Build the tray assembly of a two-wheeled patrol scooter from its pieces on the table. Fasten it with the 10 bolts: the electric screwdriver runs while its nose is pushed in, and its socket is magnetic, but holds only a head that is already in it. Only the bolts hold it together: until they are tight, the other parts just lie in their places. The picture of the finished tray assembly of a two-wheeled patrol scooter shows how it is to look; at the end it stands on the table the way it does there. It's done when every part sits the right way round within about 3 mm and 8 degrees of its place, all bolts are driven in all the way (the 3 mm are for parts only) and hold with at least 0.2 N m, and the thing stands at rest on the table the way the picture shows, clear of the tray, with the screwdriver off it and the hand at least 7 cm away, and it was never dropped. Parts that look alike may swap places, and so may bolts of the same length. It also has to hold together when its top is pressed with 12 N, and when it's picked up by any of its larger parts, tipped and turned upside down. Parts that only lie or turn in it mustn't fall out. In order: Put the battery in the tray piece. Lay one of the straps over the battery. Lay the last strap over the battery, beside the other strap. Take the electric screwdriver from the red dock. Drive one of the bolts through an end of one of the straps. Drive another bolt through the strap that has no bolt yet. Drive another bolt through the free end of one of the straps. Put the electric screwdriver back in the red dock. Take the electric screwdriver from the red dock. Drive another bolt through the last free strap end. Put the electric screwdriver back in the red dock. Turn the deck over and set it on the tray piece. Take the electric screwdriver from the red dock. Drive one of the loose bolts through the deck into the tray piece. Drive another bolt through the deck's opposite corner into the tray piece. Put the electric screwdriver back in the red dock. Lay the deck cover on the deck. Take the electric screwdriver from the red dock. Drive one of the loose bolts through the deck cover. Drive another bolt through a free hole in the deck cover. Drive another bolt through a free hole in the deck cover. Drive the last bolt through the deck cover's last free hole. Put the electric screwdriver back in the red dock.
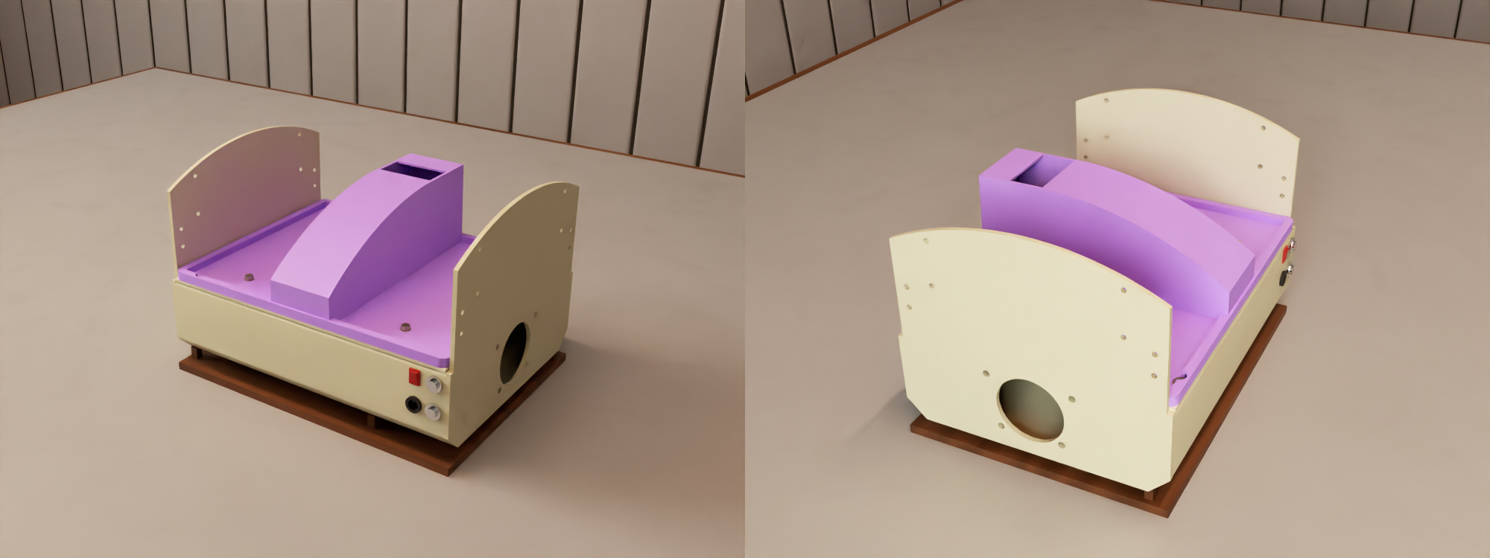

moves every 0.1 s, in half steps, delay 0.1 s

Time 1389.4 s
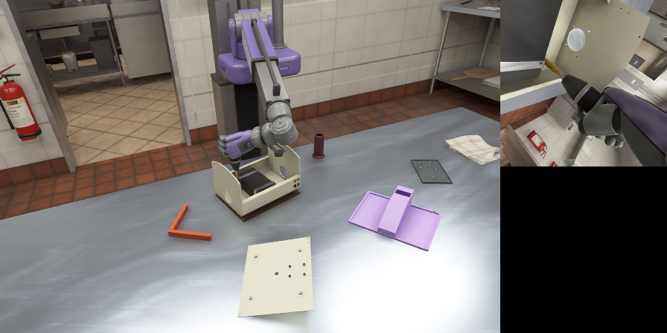C532 R473630501438518577428526436000t537565602i519531575m506529574r491526568l481528564e519603504

R501500502i501499477
hold
hold
hold
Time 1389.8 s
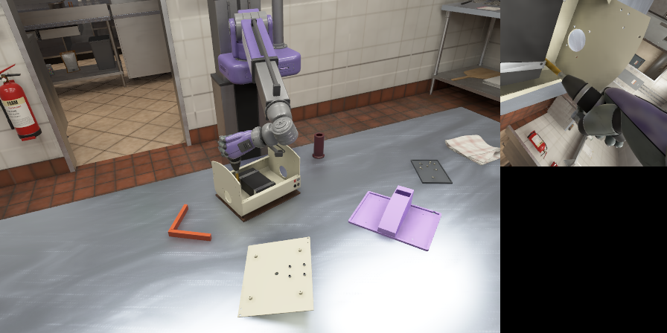C532 R473630501438519577428526436000t537565602i519531575m506528574r491526568l481528564e519603505

Rm500499499
hold
hold
Rr500503485
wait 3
Rm499500499
R500498500
R500494500
R498492501
R497492503
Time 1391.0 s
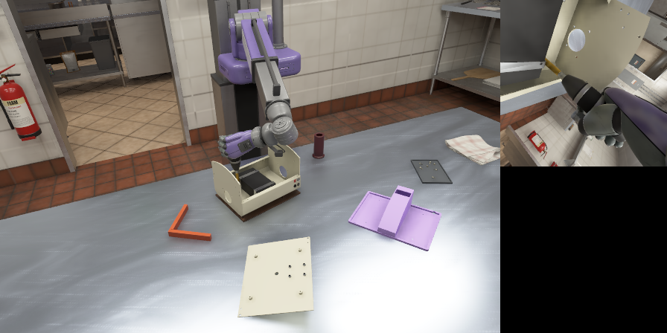C532 R473630501438518577428526436000t537565602i519531575m505528574r492526568l481528564e519603505

R496496506m501501498
hold
hold
hold
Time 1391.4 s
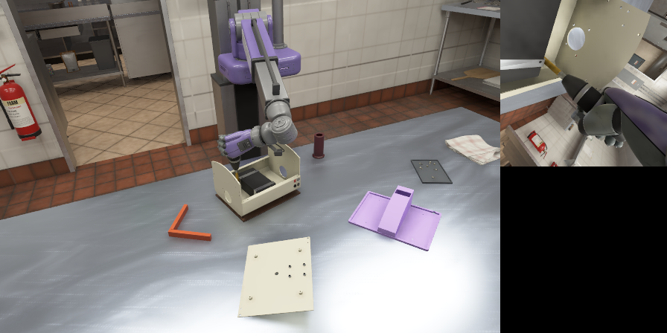C532 R472630502438519576428526436000t537565602i519531575m506529574r492526569l481528564e519602505

Rm500500499
hold
hold
hold
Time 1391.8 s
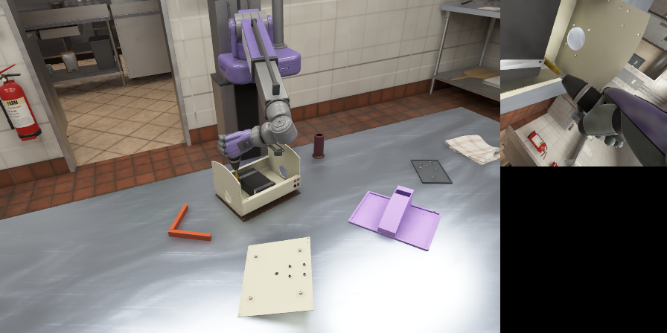C532 R472630502438519576428526436000t537565602i519531575m506529574r492526569l481528564e519602505

hold
hold
hold
R498500501
R498502501
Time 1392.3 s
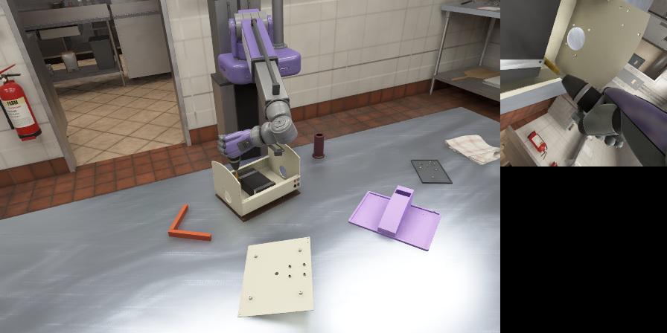C532 R472630502438519576428526436000t537565602i519531575m506529574r492526569l481528564e519603505

R499502503i500499477
R499500503m500499499
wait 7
Rm500500499
hold
hold
hold
Rr500503484
R499496503
R499494503m500501498
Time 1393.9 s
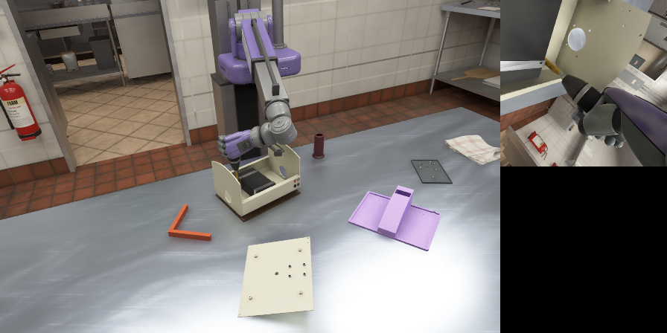C532 R472631502438519576428526436000t537565602i519531575m505529574r492526568l481528564e518603505

R499492498
R499494496i501499477
R499496496500500500500
hold
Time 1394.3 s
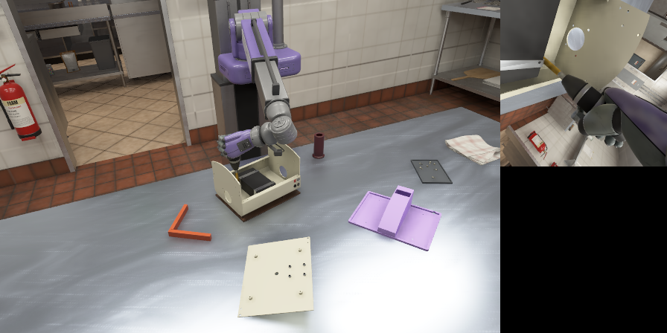C532 R472630501438519577428526436000t537565602i519531575m505529574r492526568l481528564e518603504

Rr499502484
R498498501m501500499
hold
hold
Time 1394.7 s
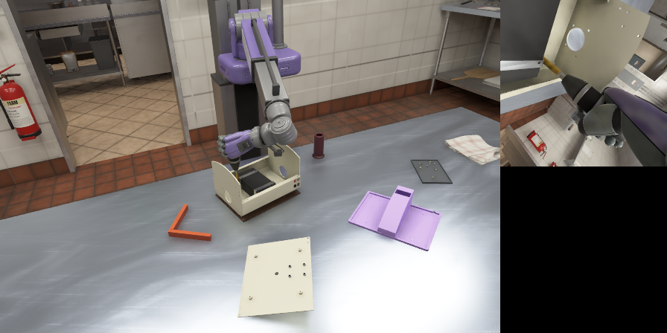C532 R472630501438518577428526436000t537565602i519531575m506529574r491526568l481528564e518603504

hold
Rm500499499
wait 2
R498500501
R498502501m499500499
R499502503
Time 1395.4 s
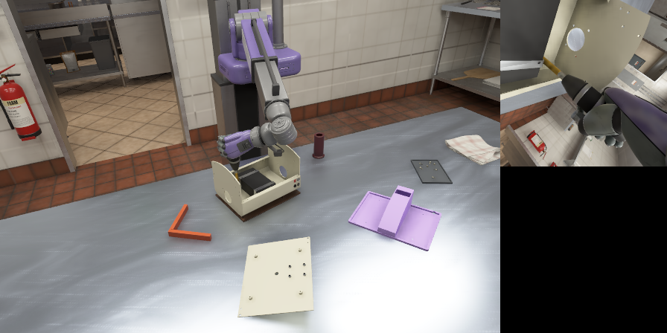C532 R472630501438518576428526436000t537565602i519531575m506529574r491526568l481528564e518603504

R501500502
hold
Rr500503484
R498500501
hold
Rm501500498
Ri500499477
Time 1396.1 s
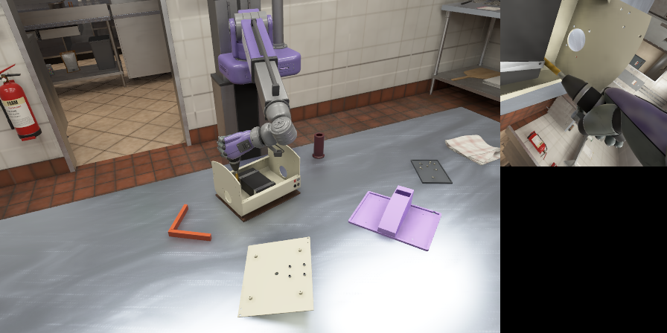C532 R472631501438519576428526436000t537565602i519531575m506529574r492526568l481528564e518603504

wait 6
R501500502
R501502504
hold
hold
Ri501499477m500500499
R498502501
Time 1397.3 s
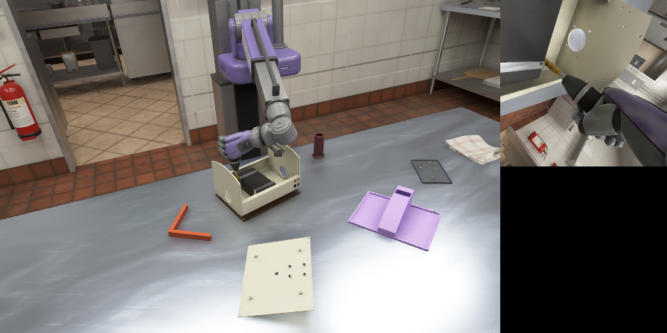C532 R472631501438519576428526435000t537565602i519531575m505529574r492526568l481528564e518603505

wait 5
Rm499501499
hold
hold
Rm500500499
R501502502
hold
Rm501500499
R498502501
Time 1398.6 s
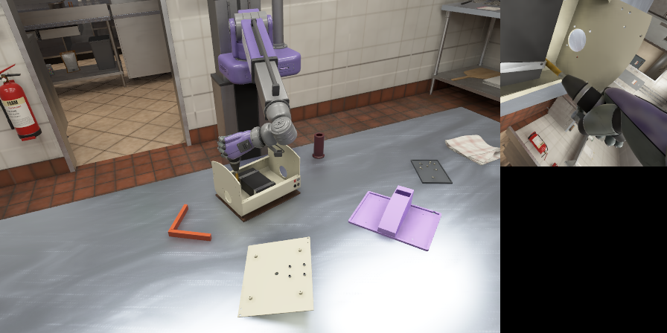C532 R472631502438519576428526435000t537565602i519531575m505529574r492526568l481528564e518603505

hold
R498504501m500499499
hold
hold
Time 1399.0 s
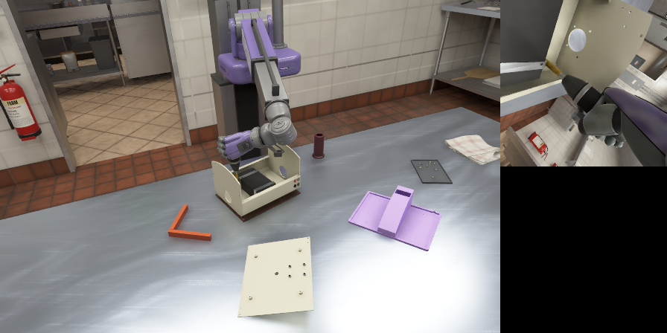C532 R472631502438520576428526435000t537565602i519531575m506529574r492526568l481528564e518603505

hold
hold
hold
hold
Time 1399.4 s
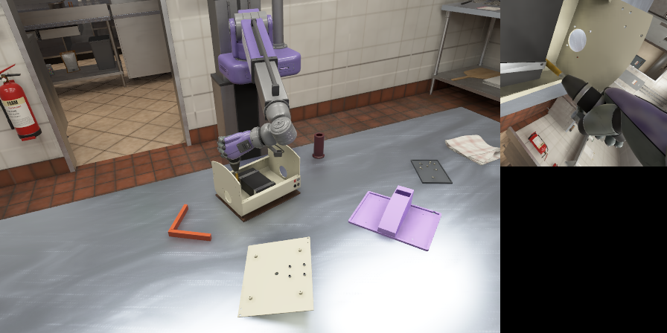C532 R472631502438520576428526435000t537565602i519531575m506529574r492526568l481528564e518603505

hold
hold
hold
R500504500
